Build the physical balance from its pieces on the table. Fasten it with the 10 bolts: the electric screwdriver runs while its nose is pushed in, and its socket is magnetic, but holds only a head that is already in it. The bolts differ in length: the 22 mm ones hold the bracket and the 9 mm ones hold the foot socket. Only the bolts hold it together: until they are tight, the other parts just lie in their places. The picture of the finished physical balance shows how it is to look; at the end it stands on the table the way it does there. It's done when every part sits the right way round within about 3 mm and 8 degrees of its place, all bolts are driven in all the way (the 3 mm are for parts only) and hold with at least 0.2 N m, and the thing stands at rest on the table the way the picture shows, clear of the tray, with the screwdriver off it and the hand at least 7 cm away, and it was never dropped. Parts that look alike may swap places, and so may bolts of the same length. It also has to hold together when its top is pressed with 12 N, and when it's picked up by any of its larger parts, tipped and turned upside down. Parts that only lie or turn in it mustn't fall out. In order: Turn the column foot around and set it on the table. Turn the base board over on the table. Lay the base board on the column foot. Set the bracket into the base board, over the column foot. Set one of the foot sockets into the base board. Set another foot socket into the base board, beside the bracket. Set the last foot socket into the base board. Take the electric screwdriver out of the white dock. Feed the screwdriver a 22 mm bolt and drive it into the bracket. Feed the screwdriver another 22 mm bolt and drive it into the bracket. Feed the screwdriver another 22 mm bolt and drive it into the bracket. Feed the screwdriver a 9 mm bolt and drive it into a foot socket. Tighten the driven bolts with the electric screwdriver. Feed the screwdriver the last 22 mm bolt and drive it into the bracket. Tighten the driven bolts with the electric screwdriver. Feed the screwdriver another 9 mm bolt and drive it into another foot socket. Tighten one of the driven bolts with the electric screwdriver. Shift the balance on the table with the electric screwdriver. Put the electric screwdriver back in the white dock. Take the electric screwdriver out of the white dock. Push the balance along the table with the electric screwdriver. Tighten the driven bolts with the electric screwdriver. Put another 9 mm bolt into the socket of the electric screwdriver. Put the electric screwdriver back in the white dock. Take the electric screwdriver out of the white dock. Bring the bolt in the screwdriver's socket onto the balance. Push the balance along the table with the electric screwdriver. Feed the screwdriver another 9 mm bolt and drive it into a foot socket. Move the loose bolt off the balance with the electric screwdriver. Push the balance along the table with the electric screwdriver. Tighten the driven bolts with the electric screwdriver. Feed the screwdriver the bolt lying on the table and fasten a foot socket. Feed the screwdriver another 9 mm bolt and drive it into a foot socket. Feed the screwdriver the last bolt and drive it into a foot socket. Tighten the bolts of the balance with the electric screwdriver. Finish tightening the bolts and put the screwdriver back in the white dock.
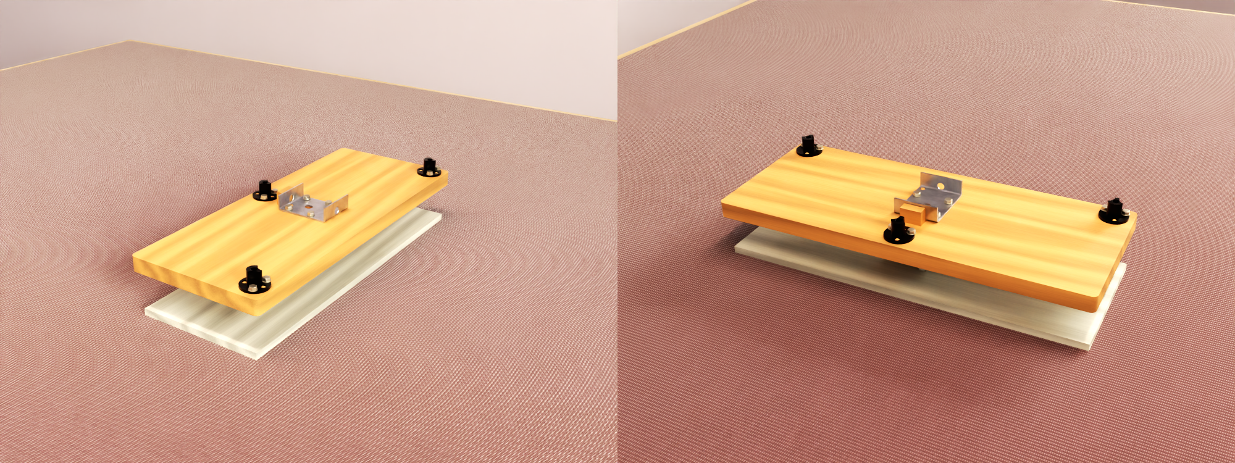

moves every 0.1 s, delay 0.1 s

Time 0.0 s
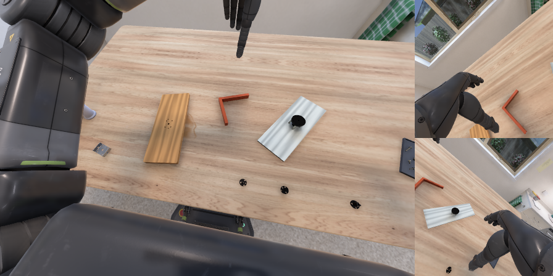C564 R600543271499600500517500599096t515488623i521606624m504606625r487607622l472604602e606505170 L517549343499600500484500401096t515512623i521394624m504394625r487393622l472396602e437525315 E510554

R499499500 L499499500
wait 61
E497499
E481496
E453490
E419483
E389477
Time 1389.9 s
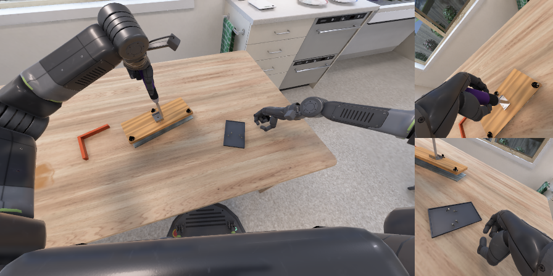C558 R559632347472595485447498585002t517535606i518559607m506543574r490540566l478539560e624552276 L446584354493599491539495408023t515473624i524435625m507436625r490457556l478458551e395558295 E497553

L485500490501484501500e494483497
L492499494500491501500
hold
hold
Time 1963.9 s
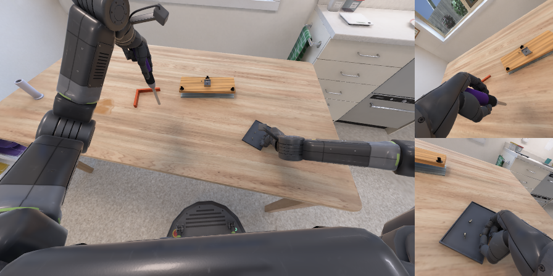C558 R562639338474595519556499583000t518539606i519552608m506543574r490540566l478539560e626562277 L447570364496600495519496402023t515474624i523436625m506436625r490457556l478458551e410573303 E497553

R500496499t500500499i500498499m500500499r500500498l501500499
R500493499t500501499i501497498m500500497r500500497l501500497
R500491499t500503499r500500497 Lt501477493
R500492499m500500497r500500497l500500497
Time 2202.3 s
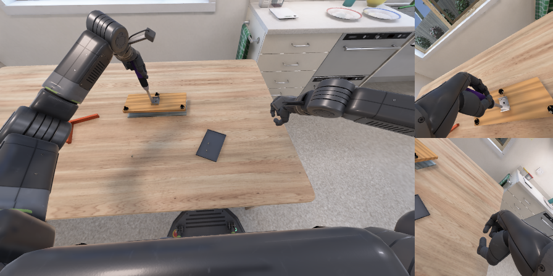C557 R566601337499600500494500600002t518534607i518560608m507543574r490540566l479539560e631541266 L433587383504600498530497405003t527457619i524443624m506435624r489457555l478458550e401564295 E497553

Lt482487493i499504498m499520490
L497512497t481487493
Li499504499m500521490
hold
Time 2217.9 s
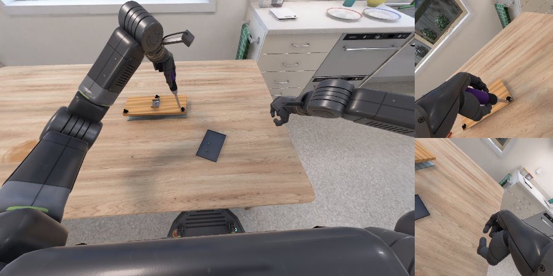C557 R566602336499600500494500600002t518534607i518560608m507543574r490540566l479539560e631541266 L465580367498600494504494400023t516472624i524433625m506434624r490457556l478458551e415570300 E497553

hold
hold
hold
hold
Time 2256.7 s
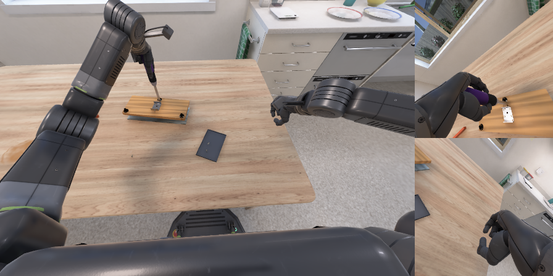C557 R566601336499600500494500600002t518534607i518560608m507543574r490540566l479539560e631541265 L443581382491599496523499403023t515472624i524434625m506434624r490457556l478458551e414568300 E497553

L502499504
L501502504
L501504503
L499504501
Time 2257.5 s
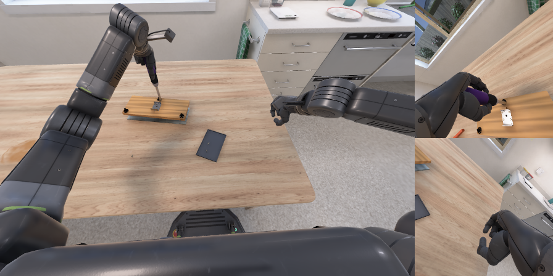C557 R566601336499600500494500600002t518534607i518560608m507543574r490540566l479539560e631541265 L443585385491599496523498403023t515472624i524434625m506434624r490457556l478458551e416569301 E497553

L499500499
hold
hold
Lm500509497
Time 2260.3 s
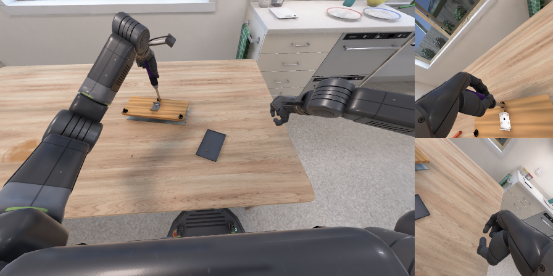C558 R563606335499600500493500600002t518534607i518560608m507543574r490540566l479539560e629545265 L441592383491600500524502403002t530457619i524442624m507437624r489457556l478458551e413576298 E497553

Le509510499
L497510497t489486495i498509497m498513495
L497507497t489487495m499512495
L496504497t489488495i498508497
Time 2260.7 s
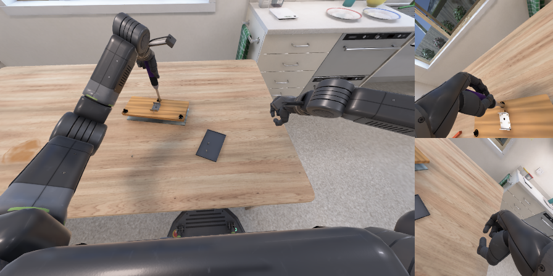C558 R563606335499600500493500600002t518534607i518560608m507543574r490540566l479539560e629546265 L441592383491600499523501403003t530457619i523442624m506437624r489457556l478458551e415578298 E497553

L496501497t488489496m500512496
L497500497m499511496
L497501496t488490496i499508497
hold
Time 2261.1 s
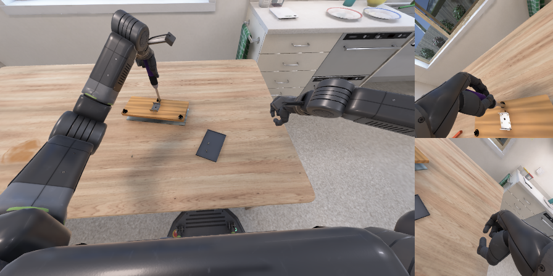C557 R565601336499600500494500600002t518534607i518560608m507543574r490540566l479539560e631541266 L443586385492600499523501403003t530457619i523441624m506437624r489457556l478458551e417573300 E497553

hold
Lt488490497
L497504498t494492497i499506498m500510496
L498503498t495496499i499503499m500504498
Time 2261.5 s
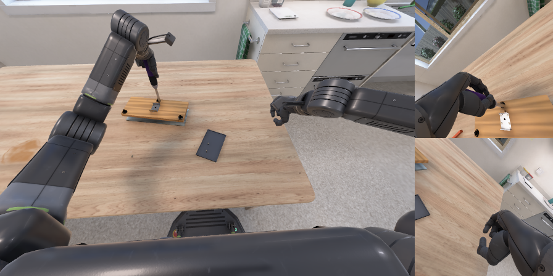C557 R565601336499600500494500600002t518534607i518560608m507543574r490540566l479539560e631541266 L443586385492600498523500403003t530458620i524442624m506437624r489457556l478458551e417573300 E497553

Lt499500500i500499500m500499500r500500499
Lt499501500i500499500r500499500
Lt499502500i500498500m500498500r500499500
Lt498503500i500498500m500498500r501500500
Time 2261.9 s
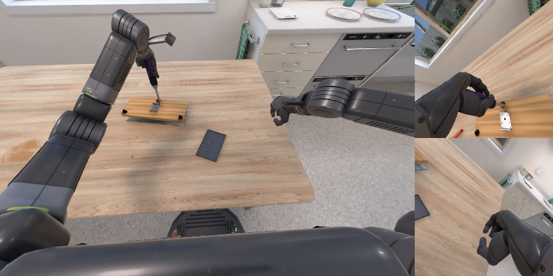C557 R565601336499600500494500600002t518534607i518560608m507543574r490540566l479539560e631541266 L443586385491600497523500403005t532458619i524440624m506436625r489457557l478458551e417573300 E497553

Lt498504501i500496500m500496500r500500499
Lt492514504i500493501m500495501r501502503l501502502
Lt490519505i500493501r501501504l501503503
Lt488520505i500495501r501502509l501502505
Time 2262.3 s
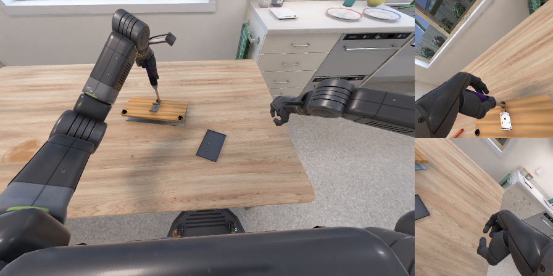C557 R565601336499600500494500600002t518534607i518560608m507543574r490540566l479539560e631541266 L443586385490599497523499403020t530467621i524434625m506431625r489458558l478460552e417572301 E497553

Lt485515502i500497500r501501509
Lt484508500i500498500r501500508
Lt486503499r501500506l500500502
Lt491499499r500500503
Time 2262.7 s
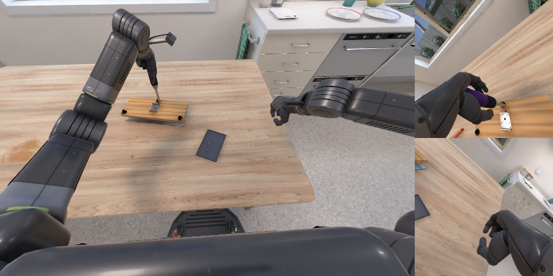C557 R566602337499600500494500600002t518534607i518560608m507543574r490540566l479539560e631541266 L443586385490599497524499403041t509486624i524430625m506430625r491460569l479461557e418572301 E497553

Lt496497500l500500502
Lt500495500r499499499
Lt503495500l500500501
Lt505495500r500500498l500500501
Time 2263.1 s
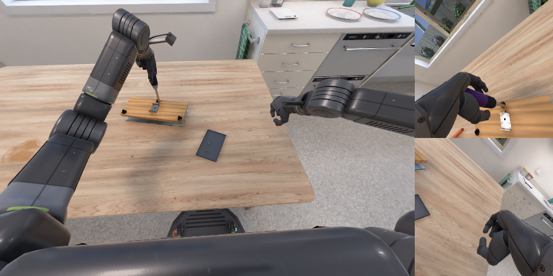C557 R565601336499600500494500600002t518534607i518560608m507543574r490540566l479539560e631541266 L443586385490599497524499403038t506482624i524430625m506430625r490460569l479461559e418572301 E497553

Lt505495500
Lt505496500r500500498
Lt504497500r500500498
Lt503497500r500500498
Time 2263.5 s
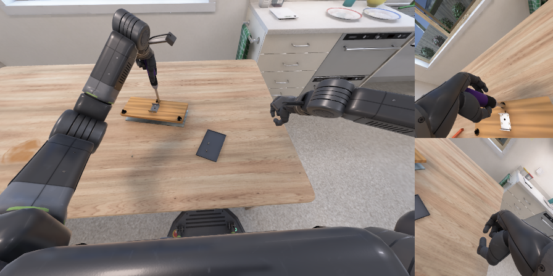C557 R566601337499600500494500600002t518534607i518560608m507543574r490540566l479539560e631541266 L443586385490599497524499403033t513478624i524430625m506430625r490460567l479461560e418572301 E497553

hold
hold
hold
hold
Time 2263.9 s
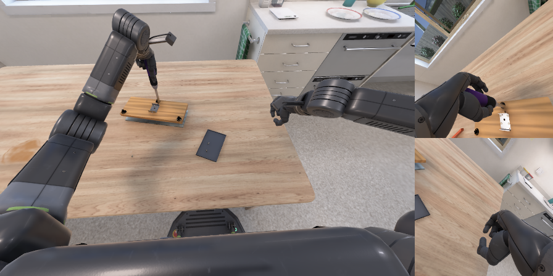C557 R565601337499600500494500600002t518534607i518560608m507543574r490540566l479539560e631541266 L443586385490599496524499403032t517477625i524430625m506430625r490460566l479461560e418572301 E497553

Lt498498500
hold
hold
Lt497498500
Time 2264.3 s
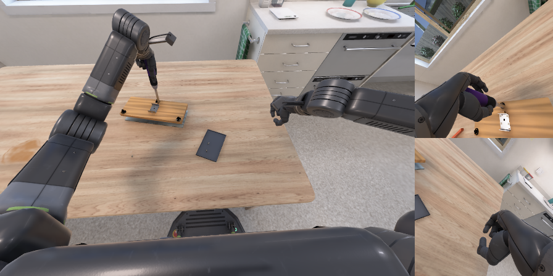C557 R565601337499600500494500600002t518534607i518560608m507543574r490540566l479539560e631541266 L443586385490599496524499403032t516477625i524430625m506430625r490460566l479461560e418572301 E497553

Lt497498499
hold
L499502498t498497499
L498501499
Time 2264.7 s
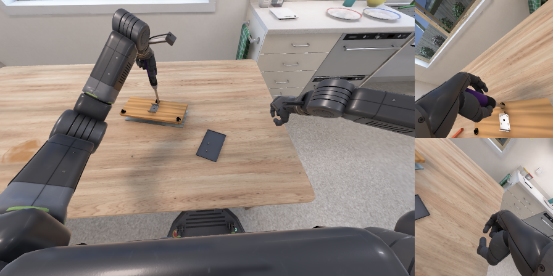C557 R565601337499600500494500600002t518534607i518560608m507543574r490540566l479539560e631541266 L443586385491599496524499403033t515478624i524430625m506430625r490460566l479461560e418572301 E497553

L495500497498500498500r500499501
L488499495495500496500
L486499494495500495500
hold
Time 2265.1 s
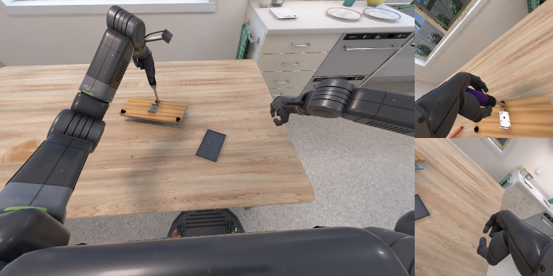C557 R565601336499600500494500600002t518534607i518560608m507543574r490540566l479539560e631541266 L440586383495600492524493403031t514476624i524430625m506430625r490459567l479461560e416571301 E497553

L496501498
L499502500t500499500r500500499
L499503500499500500500
L499503499t501500500
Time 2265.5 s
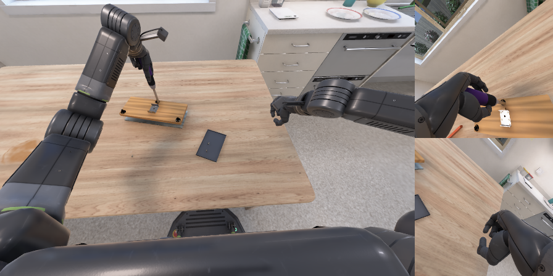C557 R566601336499600500494500600002t518534607i518560608m507543574r490540566l479539560e631541266 L440586383496600491523492403031t514476624i524430625m506430625r490459566l479461560e416571301 E497553

hold
hold
hold
hold
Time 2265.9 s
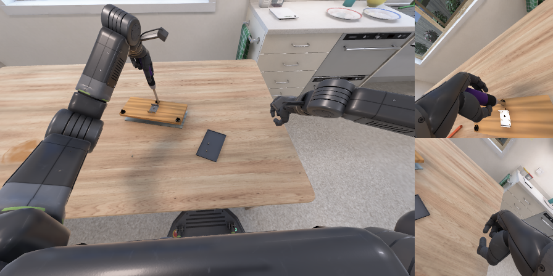C557 R566601336499600500494500600002t518534607i518560608m507543574r490540566l479539560e631541266 L440586383496599491523492403032t515476624i524430625m506430625r490459566l479461560e416571301 E497553

Lt500500501
hold
Lt501500500
hold
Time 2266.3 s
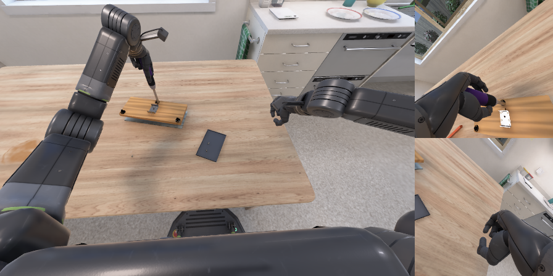C557 R566601336499600500494500600002t518534607i518560608m507543574r490540566l479539560e631541266 L440586383496599491523492403033t515477625i524430625m506430625r490459566l479461560e416571301 E497553

hold
Lt500499500
L499501498
Li500501500m500503500
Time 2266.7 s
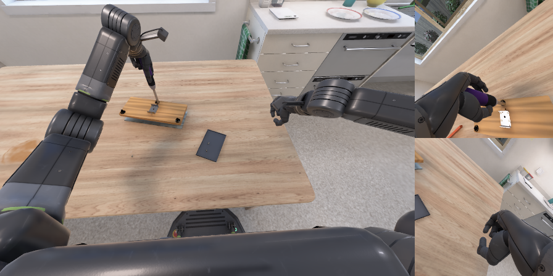C557 R566601336499600500494500600002t518534607i518560608m507543574r490540566l479539560e631541266 L440586383496599491523492403032t516477624i524430625m506430625r490459566l479461560e416571301 E497553

Lt499500500i500504500m500505500
L499501498m500505500
Li500504500m500505500
Li500504501m500500499
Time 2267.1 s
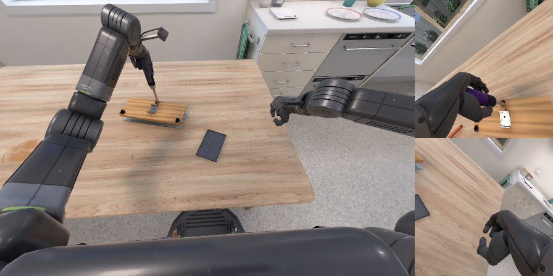C557 R566601336499600500494500600002t518534607i518560608m507543574r490540566l479539560e631541266 L440586383496599491523492403029t515478624i524433625m506433626r490459566l479461560e416571301 E497553

L498502498i500504500
Li500505500
Lt500494499i500503499m500504499
Lt501484497i499507498m500508498r500500498l500499498
